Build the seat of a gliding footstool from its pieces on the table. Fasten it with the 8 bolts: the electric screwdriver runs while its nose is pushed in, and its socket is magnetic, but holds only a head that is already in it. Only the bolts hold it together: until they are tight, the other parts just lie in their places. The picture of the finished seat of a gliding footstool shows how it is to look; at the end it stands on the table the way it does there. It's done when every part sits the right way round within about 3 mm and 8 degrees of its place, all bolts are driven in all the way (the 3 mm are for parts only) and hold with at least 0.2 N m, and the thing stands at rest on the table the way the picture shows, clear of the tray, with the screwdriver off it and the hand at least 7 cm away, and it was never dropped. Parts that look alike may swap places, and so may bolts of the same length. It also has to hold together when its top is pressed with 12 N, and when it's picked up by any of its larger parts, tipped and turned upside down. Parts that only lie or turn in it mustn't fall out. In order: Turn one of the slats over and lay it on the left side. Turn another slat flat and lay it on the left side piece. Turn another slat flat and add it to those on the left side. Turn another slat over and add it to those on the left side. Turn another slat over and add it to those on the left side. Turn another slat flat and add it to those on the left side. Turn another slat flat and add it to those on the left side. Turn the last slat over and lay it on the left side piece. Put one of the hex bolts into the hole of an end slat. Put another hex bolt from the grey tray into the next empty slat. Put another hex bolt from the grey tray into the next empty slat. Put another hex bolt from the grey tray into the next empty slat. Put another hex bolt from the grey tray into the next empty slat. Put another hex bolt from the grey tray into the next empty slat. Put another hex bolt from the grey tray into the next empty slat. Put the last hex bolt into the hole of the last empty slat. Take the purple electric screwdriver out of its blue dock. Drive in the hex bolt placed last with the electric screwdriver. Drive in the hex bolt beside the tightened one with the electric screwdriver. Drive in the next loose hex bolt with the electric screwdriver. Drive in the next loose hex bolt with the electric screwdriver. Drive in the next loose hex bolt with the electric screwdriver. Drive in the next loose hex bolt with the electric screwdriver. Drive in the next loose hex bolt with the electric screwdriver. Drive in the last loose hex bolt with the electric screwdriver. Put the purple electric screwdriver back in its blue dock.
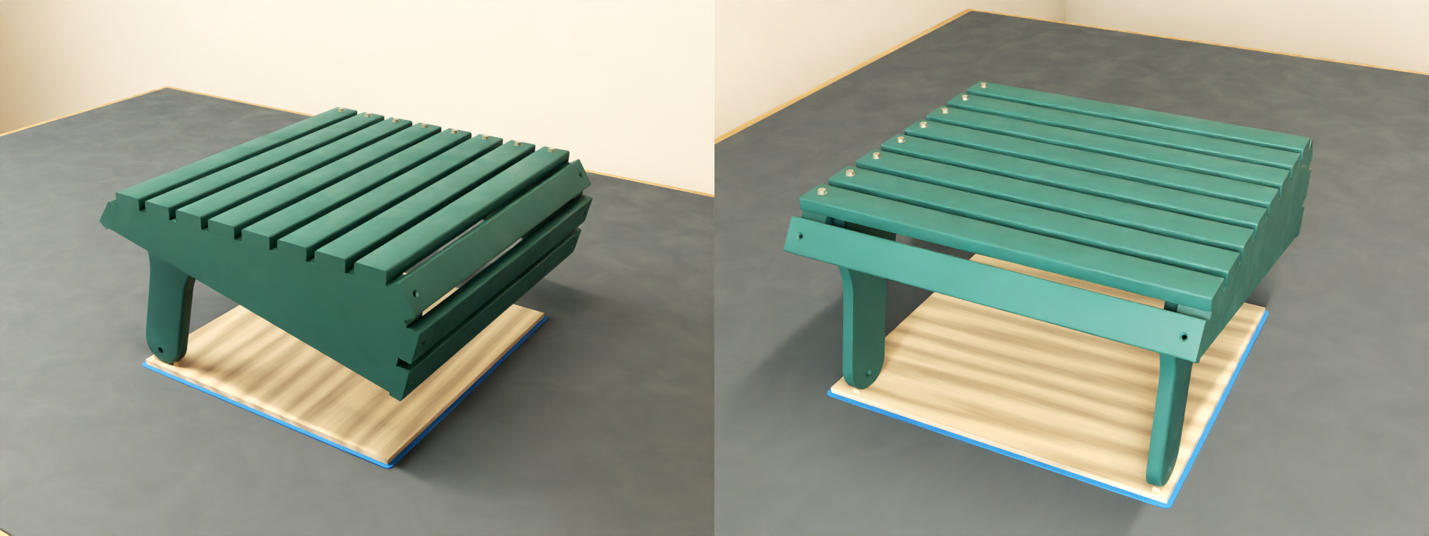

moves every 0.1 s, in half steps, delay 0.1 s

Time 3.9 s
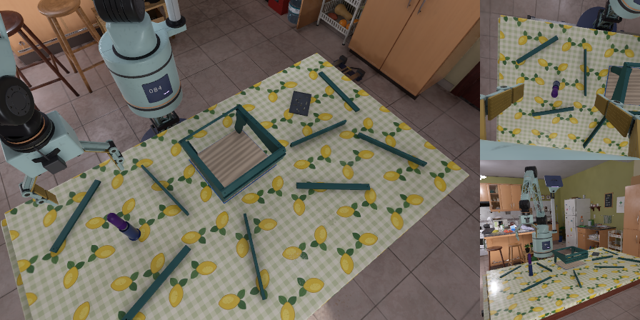C560 R396670332500600500582501557176e397497411

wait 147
R494506501
R484518502502502500500
R470536503506506503500
R454552501511514507500
R441566502519522512460
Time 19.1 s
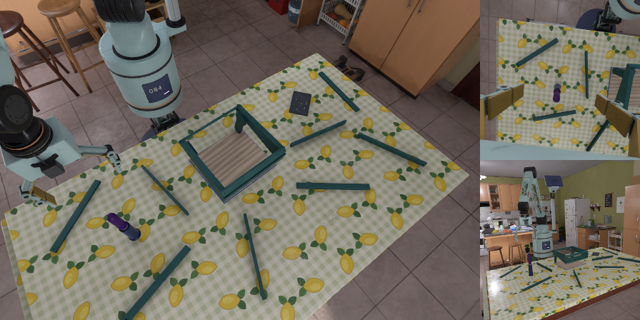C560 R390677332498600504585500552176e394501404

R438576501527530515460
R436580501531534515460
R433578503533536515460
R433574503531534513460
R436574501529532509460
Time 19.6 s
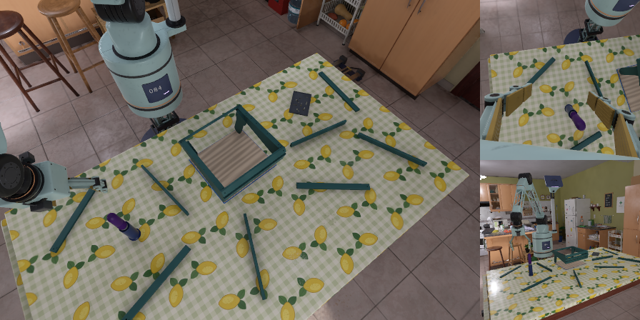C560 R372697333493594534597499523131e385525378

R438574501529530507460
R438572500530528505460
R440572500530528503460
R438570501528528503461
R439570502526528501500
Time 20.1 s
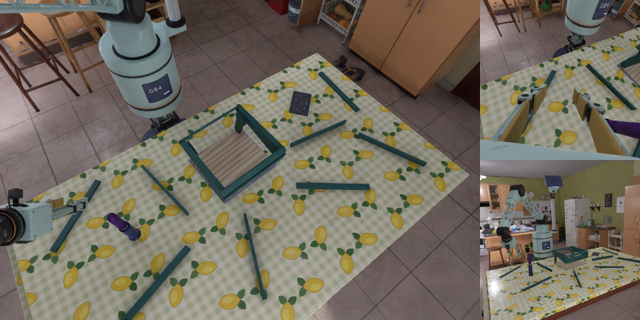C560 R355717334504580559600500494058e368557357

R441568502524526499500
R441570506524526497500
R445570508523524494500
R451564505517518496500
R464554502508510499500
